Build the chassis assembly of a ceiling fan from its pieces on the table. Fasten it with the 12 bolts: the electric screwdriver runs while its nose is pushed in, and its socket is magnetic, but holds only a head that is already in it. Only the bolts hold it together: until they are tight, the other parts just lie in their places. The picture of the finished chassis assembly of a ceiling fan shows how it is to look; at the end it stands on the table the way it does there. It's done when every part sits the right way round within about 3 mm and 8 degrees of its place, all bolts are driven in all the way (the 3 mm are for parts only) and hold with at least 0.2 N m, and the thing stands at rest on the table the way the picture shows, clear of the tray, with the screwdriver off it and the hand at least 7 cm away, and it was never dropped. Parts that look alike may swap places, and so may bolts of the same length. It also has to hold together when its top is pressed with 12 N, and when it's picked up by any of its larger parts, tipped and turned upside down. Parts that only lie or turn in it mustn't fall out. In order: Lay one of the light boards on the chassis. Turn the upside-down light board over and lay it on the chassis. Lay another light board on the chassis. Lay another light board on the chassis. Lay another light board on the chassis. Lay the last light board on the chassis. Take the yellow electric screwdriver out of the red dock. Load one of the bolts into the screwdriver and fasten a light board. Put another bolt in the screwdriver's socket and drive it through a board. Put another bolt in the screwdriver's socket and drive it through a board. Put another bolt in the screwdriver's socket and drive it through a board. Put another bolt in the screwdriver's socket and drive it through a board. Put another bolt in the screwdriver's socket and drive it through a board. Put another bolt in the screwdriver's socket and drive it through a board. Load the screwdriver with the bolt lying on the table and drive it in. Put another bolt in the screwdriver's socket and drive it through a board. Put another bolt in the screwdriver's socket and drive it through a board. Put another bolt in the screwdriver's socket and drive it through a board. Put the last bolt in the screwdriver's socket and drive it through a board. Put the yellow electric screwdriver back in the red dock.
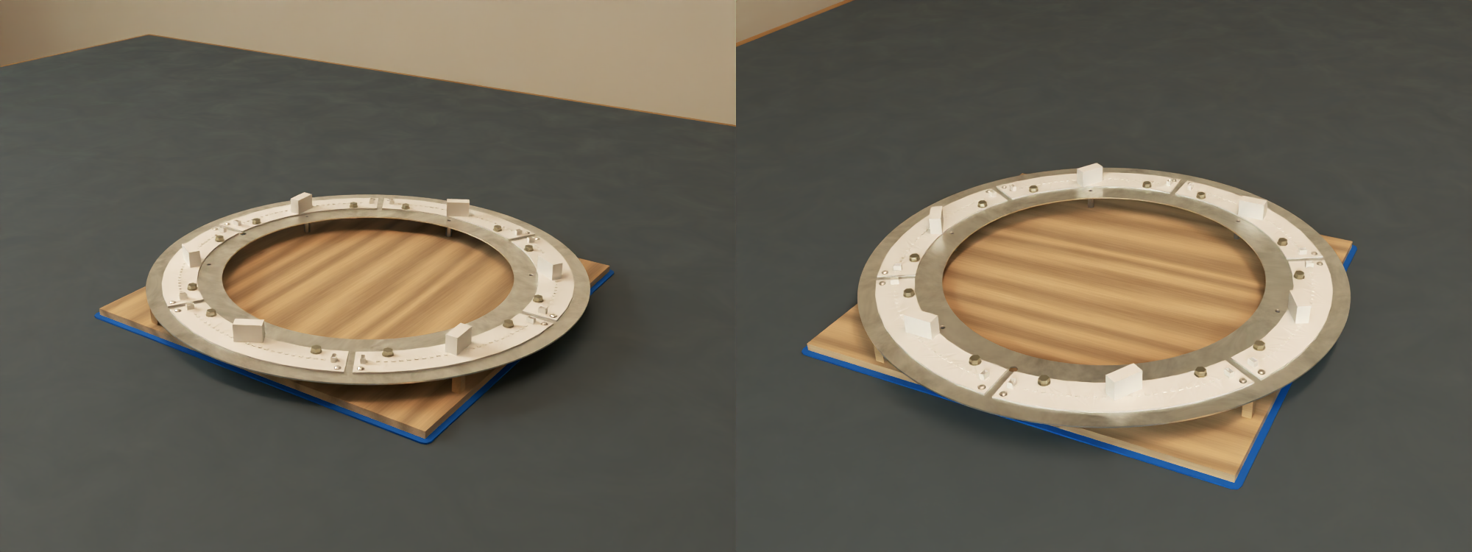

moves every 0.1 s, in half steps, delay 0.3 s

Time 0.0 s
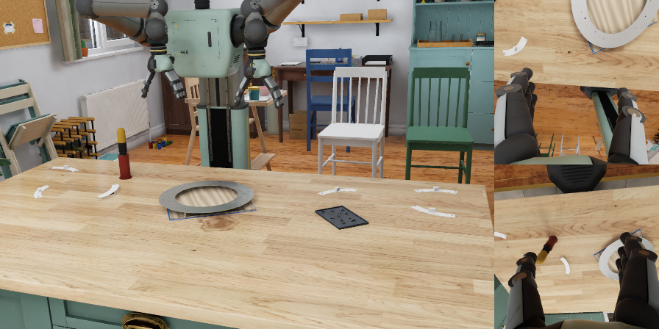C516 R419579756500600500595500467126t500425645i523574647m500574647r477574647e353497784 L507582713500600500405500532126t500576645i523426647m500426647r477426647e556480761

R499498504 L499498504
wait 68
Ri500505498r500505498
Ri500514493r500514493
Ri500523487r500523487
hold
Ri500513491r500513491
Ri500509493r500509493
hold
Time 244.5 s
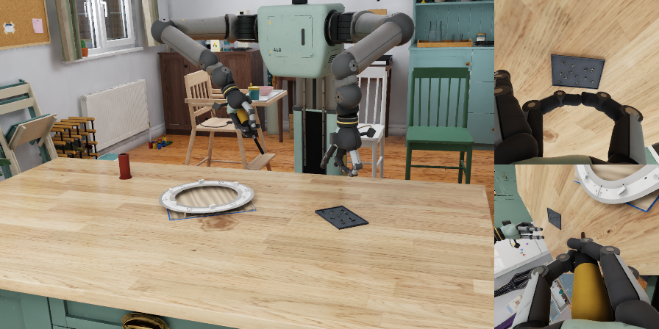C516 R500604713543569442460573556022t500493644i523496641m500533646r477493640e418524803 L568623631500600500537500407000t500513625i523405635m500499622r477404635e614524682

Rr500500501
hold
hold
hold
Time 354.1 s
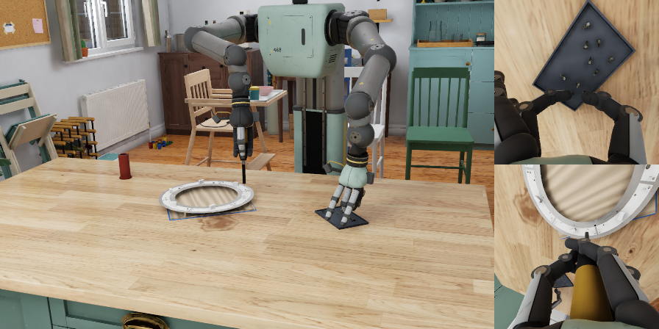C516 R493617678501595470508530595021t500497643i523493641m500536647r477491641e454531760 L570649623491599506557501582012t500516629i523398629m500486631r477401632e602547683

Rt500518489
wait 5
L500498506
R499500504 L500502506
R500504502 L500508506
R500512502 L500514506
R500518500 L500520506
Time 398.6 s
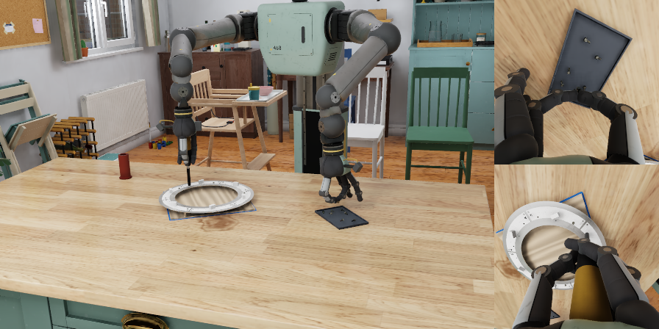C516 R445626696501600493508507599021t500497643i523492640m500536647r477491641e439532772 L560644637505600495426500432000t500509629i523422645m500495631r477416643e605530681

R531466514492490492500 L457494555536404511500
R546468516484484490500e466488537 L455498557540400506500
R559472519481478487500 L455502557543400501500
R571476522475474485500 L452502558549404496500
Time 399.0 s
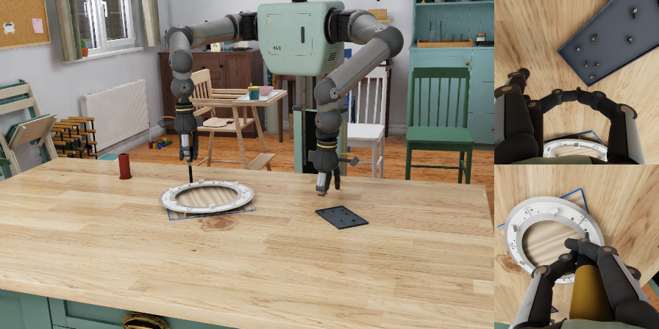C516 R449621698505599488503512599021t500497643i523492640m500536647r477491641e435530776 L550642649490598518488516402000t500509629i523422645m500495631r477416643e606535681

R577478522471472484500e460530562 L452504558554406491500
R579478522469472486500 L453502556556408483500
R579480524468472488500 L455502557559412478500e467538506
R580478524466474487500 L453502556564416475500e460528504
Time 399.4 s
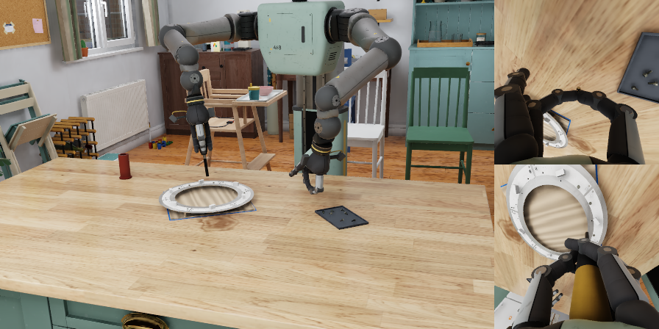C516 R463617701517595473488529595021t500497643i523492640m500536647r477491641e426531788 L540642660475590537548544424000t500509629i523422645m500495631r477416643e604544683

R580478524466474489500 L455502557567420472500
R580478524465474491500 L455502557571426464500e450532510
R579478522463476491500 L455500557571432462500e448526512
R574482519465480491500 L455490555568442461500e458522510
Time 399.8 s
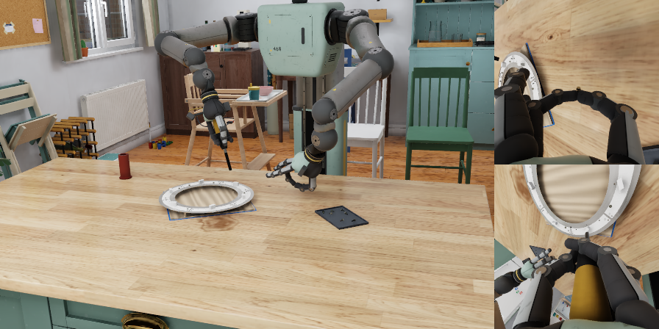C516 R483612706533582454472555578021t500497643i523492640m500536647r477491641e420538800 L529643673460571558588548502000t500509629i523422645m500496631r477416643e599552684

R566486515468484494500 L459482558563452464500t500495497e479520509
R553494509476486498500 L464476551546468474500
R542496504482490498500 L471474542529480483500
R526502502490496498500 L482480531515490491500
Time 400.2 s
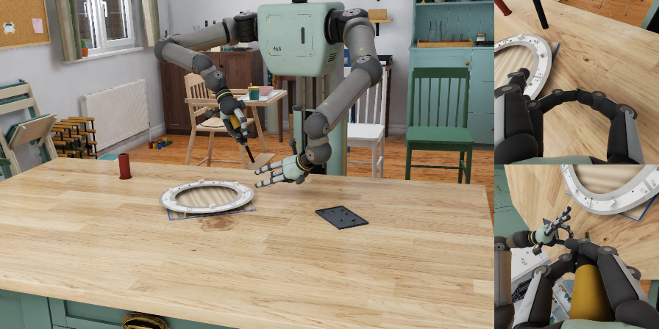C516 R497609708543569442465572560021t500497643i523492640m500536647r477491641e419545808 L520641684452554569586514549000t500509629i523422645m500496630r477416643e592557686

R512504501496498499500 L489488520
R504500501
hold
R501498502i500501501 L501498502
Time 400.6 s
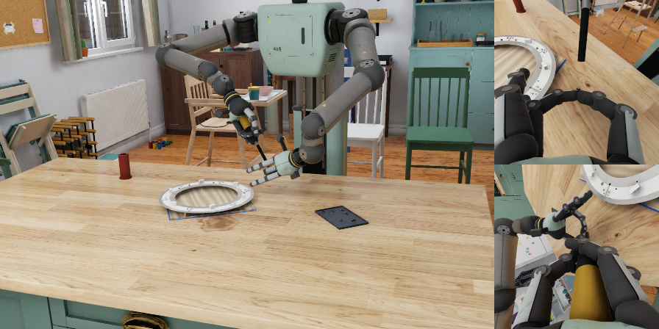C516 R503609708546563438463577552021t500497643i523492640m500536647r477491641e420549809 L515637690449548571582500558000t500509629i523422645m500495631r477416643e595560687

Rr500499500
hold
hold
Ri500499500
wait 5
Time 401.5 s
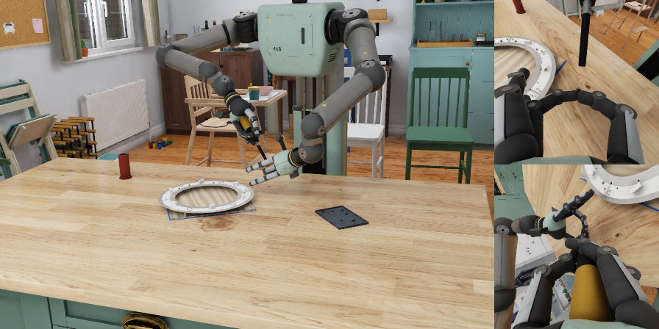C516 R503609708546563438464577552021t500497643i523493640m500536647r477491640e420549808 L515637690449548571582500558000t500509629i523422645m500495631r477415643e595560687

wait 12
Ri500499499
hold
Lm500506497
hold
hold
hold
hold
hold
Rr500499499
Ri500501500
hold
hold
Rr500501500
hold
hold
hold
hold
hold
hold
hold
hold
L501496504
L499492510
L498488518
L495484519
L494482517
Rt500518489 L492482515
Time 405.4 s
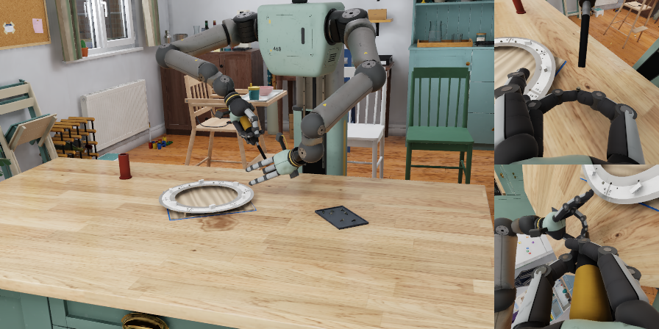C516 R503609708546563438464577552021t500497643i523493640m500536647r477491640e420549808 L515636691449549571582500558000t500509629i523422645m500495631r477415643e597560687

L493486511
L496490509
L498492510
L498492508
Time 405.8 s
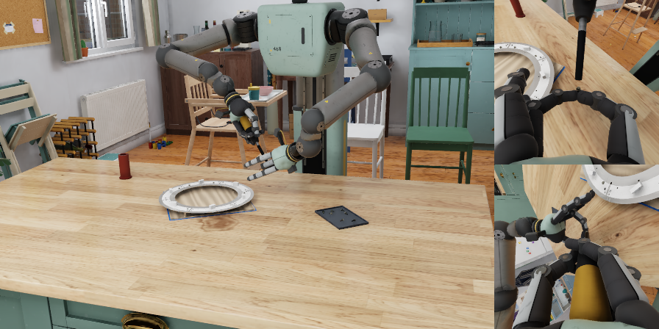C516 R503609708546563438464577552021t500497643i523493640m500536647r477491640e420549808 L513633694449549571582500558000t500509629i523422645m500495631r477415643e600561688

L499494506
L499496506
L498498508
L498498508
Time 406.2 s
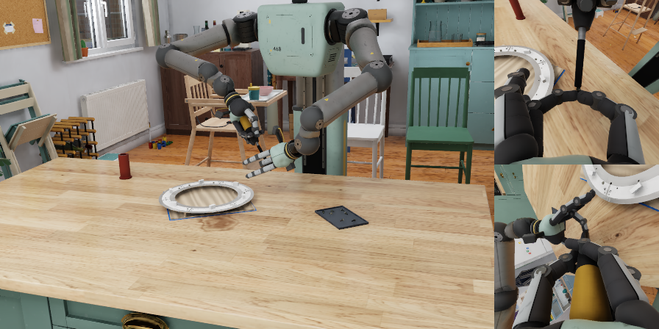C516 R503609708546563438464577552021t500497643i523493640m500536647r477491640e420549808 L512632695449549571581500558000t500509629i523422645m500495631r477415643e601561688

Rr500500501 L499498506498500500500
R500498500504510493500 L499496504489500493500
R498498500510520484500 L501494504479500486500
R496498499516526479500 L501494504475500483500
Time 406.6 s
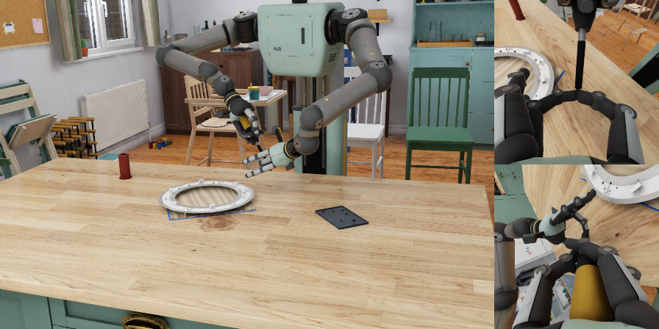C516 R503609708547563438464577552021t500497643i523493640m500536647r477491640e420549808 L512632696450549571582500558000t500509629i523422645m500495631r477415643e601561688

R496500499516528479500r500499499 L501494502474500481500
R496500499516530477500e502506500 L500494500477500484500
R494500499517532475500 L500494502483500487500
R494502499519532474500 L501494502489500493500
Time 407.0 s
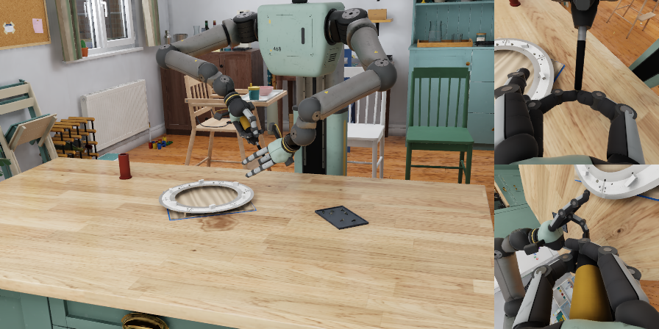C516 R503609708545563437481576563021t500497643i523493640m500536647r477492641e420551809 L512632696455563563582500558000t500509629i523422645m500495631r477415643e605558687

R496502501521534472500 L501496502
R496500501522538470500
R496502501522540469500
R495502503522540469500
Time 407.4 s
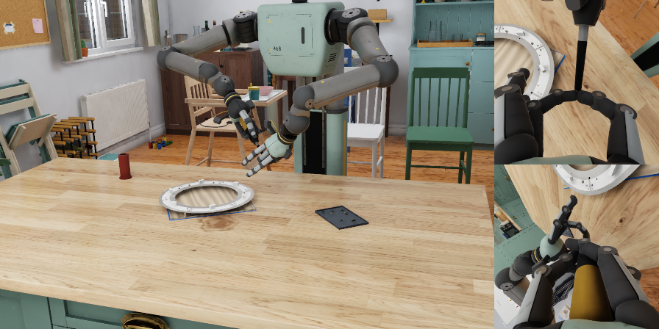C516 R501609707542564435511567573021t500497643i523493640m500536647r477491641e421553810 L512631695461573555582500558000t500509629i523422645m500495631r477415643e605556686

R495502503522538469500 L501496502m500506496
R495502503522538469500
R495502503519536472500r500501500
R497500503513524483500e501500494
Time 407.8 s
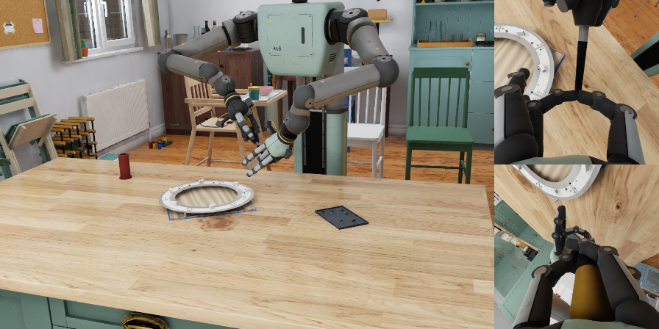C516 R500610707538565435547547574021t500497643i523493640m500536647r477491641e421555811 L512631695460573556582500558000t500509629i523422645m500495631r477415643e605556686

hold
hold
hold
hold
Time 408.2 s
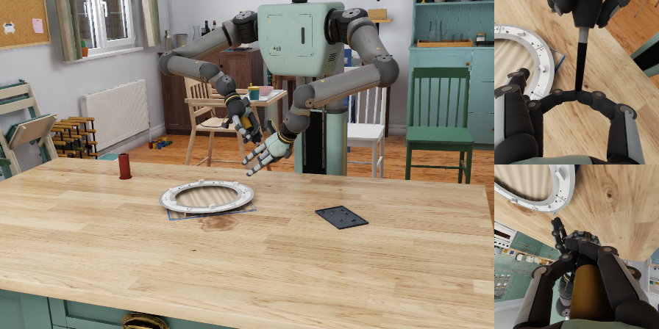C516 R499611707535567435569529567021t500497643i523493640m500536647r477491640e422556810 L512631695460573556582500558000t500509629i523422645m500495631r477415643e605556686

R500498502
hold
hold
hold
Ri500500501
hold
hold
hold
Ri500499499
Rr500500501
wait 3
L501500502t500497498m500504498r500498499
Lt500499500m500501500r500499500
Rr500499499 Lt500501500m500499500
hold
